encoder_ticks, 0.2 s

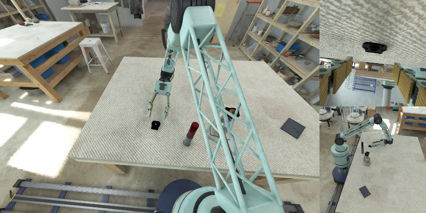R joints -23 57 95 22 91 11, 487 336 63, -91 2 -42, -3 -100 0, 90. Torso joints 21. Base. Head 12 50. Camera 55 226 686, 63 13 -77, 21 -98 0
1783,2702,3126,2303,3078,2177,90,21,0,0,2048,2185,2618

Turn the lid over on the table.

1779,2710,3137,2303,3057,2169,82,21,0,0,2048,2184,2618
